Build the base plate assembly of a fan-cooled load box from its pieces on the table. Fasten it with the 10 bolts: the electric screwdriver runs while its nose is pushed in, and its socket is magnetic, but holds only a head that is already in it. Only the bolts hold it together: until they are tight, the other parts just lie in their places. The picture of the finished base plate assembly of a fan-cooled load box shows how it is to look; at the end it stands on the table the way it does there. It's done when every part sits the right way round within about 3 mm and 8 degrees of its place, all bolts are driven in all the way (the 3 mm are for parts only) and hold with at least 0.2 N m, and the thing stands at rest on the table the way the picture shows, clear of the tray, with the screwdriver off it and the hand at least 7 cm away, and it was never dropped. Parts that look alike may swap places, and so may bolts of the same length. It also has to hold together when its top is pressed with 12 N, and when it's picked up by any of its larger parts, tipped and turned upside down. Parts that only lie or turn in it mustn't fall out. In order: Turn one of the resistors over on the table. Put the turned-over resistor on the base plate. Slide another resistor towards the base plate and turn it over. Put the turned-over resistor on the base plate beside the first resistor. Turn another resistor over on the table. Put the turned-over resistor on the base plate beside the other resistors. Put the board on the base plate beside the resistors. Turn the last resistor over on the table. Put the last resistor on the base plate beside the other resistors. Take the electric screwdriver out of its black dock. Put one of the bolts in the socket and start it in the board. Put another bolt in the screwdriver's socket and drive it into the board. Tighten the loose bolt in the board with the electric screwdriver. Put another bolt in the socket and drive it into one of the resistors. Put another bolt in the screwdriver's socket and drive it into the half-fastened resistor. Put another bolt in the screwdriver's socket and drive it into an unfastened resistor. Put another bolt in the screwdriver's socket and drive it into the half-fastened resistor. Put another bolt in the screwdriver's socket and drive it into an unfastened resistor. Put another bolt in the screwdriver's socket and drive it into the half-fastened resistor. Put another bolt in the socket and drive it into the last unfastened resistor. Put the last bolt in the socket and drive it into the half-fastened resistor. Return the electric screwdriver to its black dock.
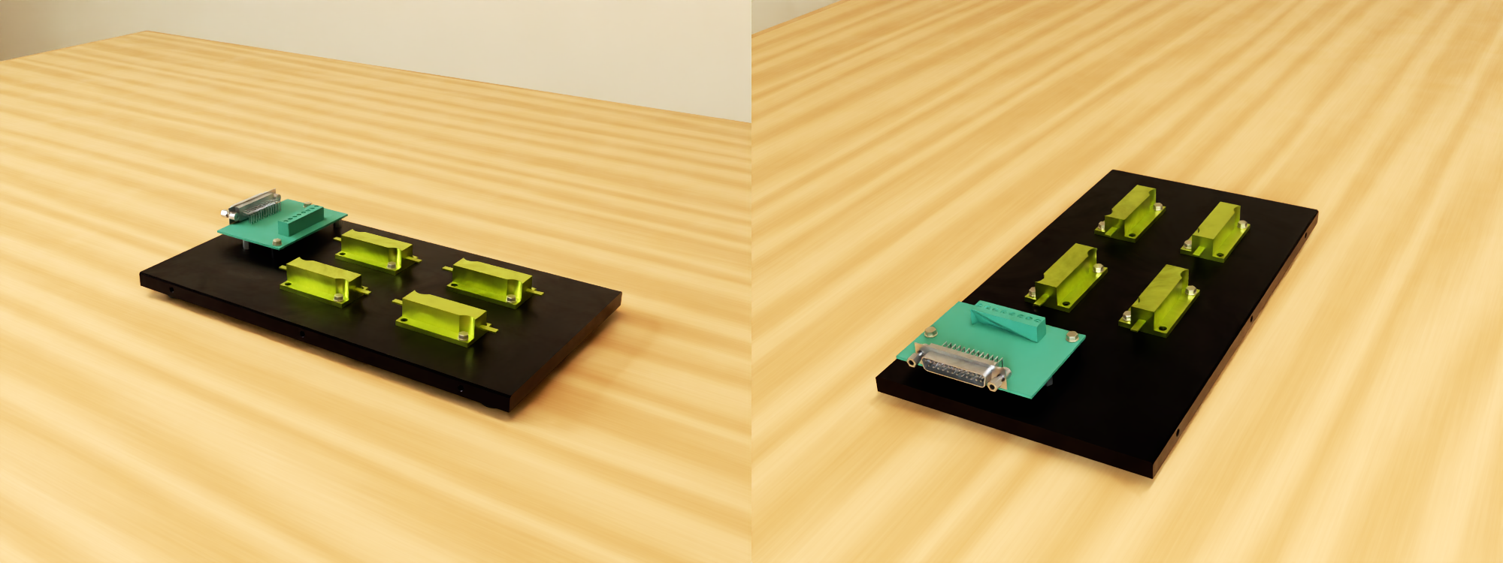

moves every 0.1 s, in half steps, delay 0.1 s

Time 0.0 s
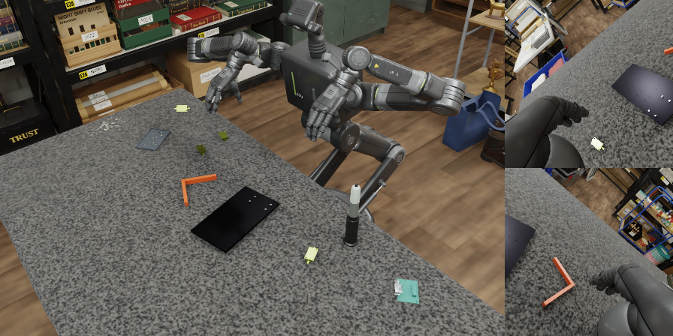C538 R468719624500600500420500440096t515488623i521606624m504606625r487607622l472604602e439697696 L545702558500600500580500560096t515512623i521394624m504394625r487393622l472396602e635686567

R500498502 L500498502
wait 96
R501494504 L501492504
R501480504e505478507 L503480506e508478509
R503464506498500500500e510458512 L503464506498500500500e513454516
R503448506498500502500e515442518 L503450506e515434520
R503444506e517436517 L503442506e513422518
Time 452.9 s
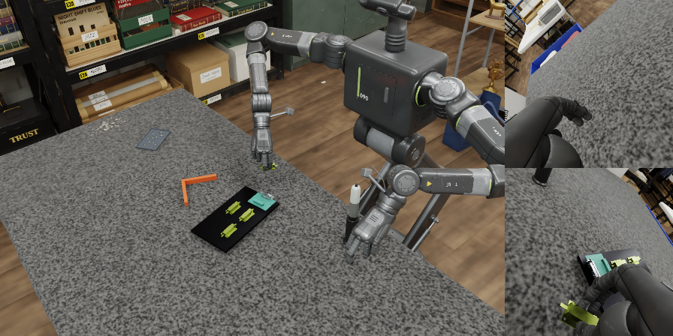C538 R503768599500600500499500400013t514534624i524560626m506563626r490543556l478542551e500687693 L565745470500600500579500561087t515504624i524402626m506402625r490459566l479460559e663699485

B501549500
B501546500
B500541500
B500536500
B501532500
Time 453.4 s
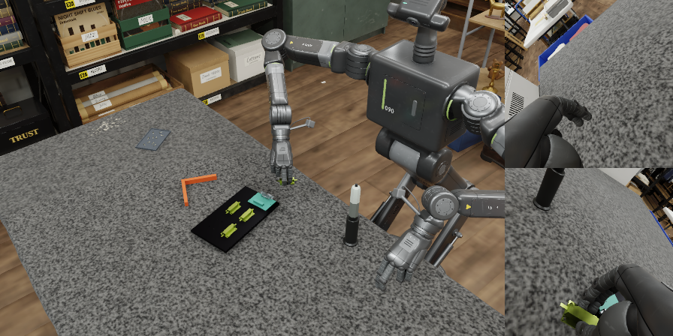C538 R519768578500600500499500400013t514534624i524560626m506563626r490543556l478542551e515687673 L581745449500600500579500561087t515504624i524402626m506402625r490459566l479460559e679699464

B501527500
B500522500
B500518500
B500512501
B500506500
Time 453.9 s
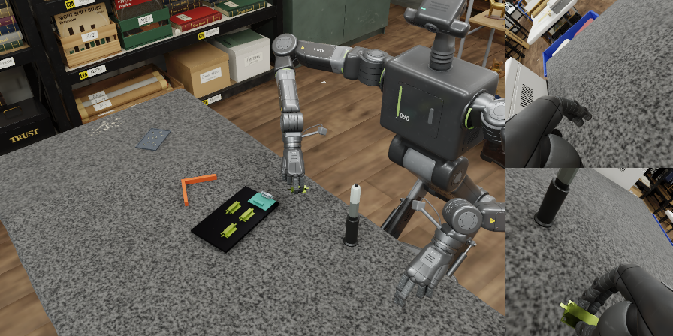C538 R527769567500600500499500400013t514534624i524560626m506563626r490543556l478542551e524687661 L589745438500600500579500561087t515504624i524402626m506402625r490459566l479460559e687699453

hold
hold
hold
hold
hold
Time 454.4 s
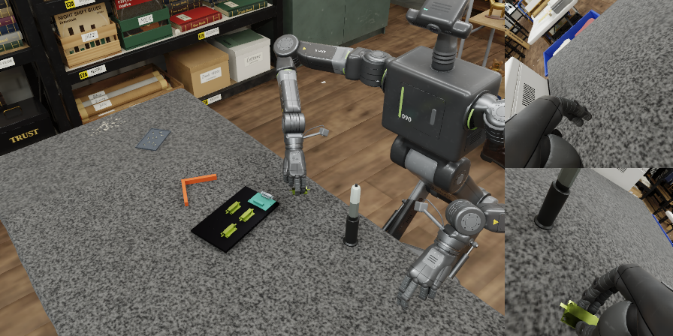C538 R528769566500600500499500400013t514534624i524560626m506563626r490543556l478542551e525687660 L590745438500600500579500561087t515504624i524402626m506402625r490459566l479460559e688699452

hold
hold
hold
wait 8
R500498500500502500500t502512496i499493497m500493497
R496496499500506500500t502516495i499492497m500491497
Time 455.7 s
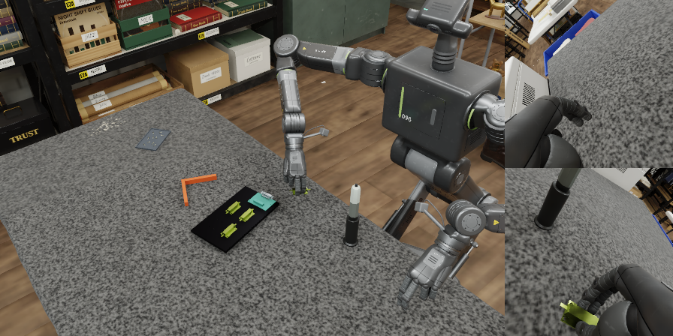C538 R528769566500600500499500400013t514534624i524560626m506563626r490543556l478542551e525687660 L590745437500600500579500561087t515504624i524402626m506402625r490459566l479460559e688699452

R487496496500512500500m500491496
R474496492500520500500t503517494
R464496490500530500500i498492497
R457498487500536500500
R455498487500538500500
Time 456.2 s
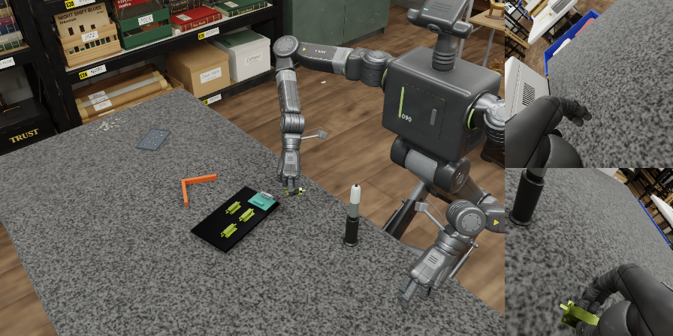C538 R522768564500600500482500402013t514534624i524560625m507564626r490543556l478542551e524688659 L590745437500600500579500561087t515504624i524402626m506402625r490459566l479460559e688699452

R457498487500540500500
R457496485500542502500
R459498485500542502500
R459498483500540502500
R457496485500540500500
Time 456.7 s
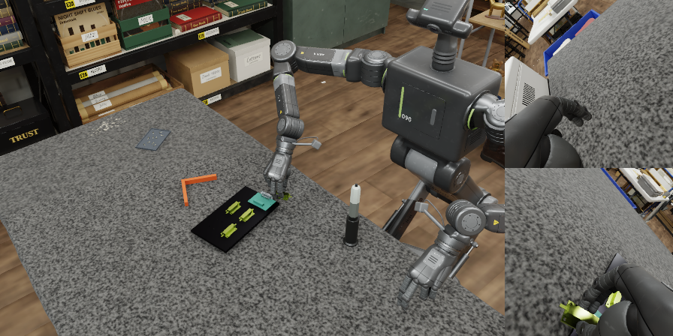C538 R511768560500600500449500414012t514534624i523558625m507564626r490543556l478542551e522691655 L590745437500600500579500561087t515504624i524402626m506402625r490459566l479460559e688699452

R455496485498540500500e485502470
R453496488498540500500
R455498487500540502500
R455496487500540502500
R457496487500540500500
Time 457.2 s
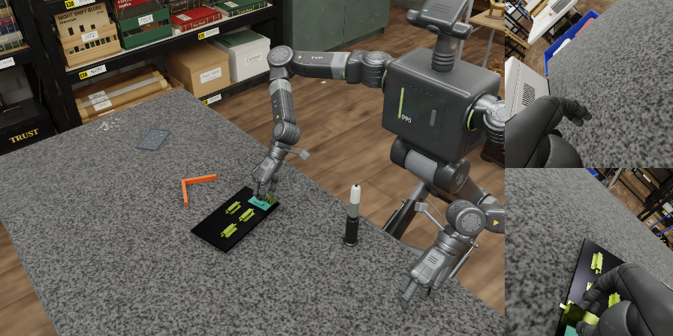C538 R500767556499600500422500437012t514534624i523558625m507564626r490543556l478542551e518692648 L590745437500600500579500561087t515504624i524402626m506402625r490459566l479460559e688700452

R459498487500540500500
R459498487500540500500
R457500487500540500500
R455500485500542500500e487502449
R453500488500542502500
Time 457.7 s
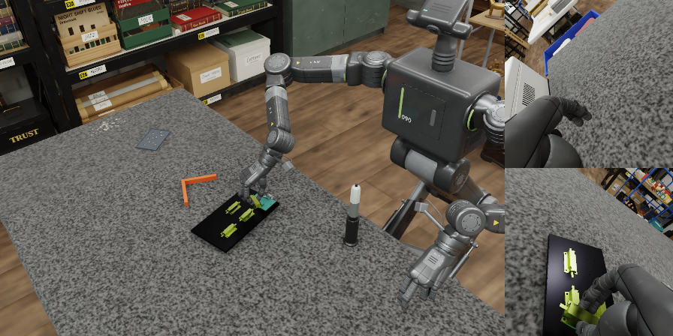C538 R489768552500600500405500468012t514534624i523558625m507564626r490543556l478542551e515694638 L590745437500600500579500561087t515504624i524402626m506402625r490459566l479460559e688700452

R454496490500540502500
R456496491502540500500
R458496489500540500500
R460498489500540502500
R459496487500540502500
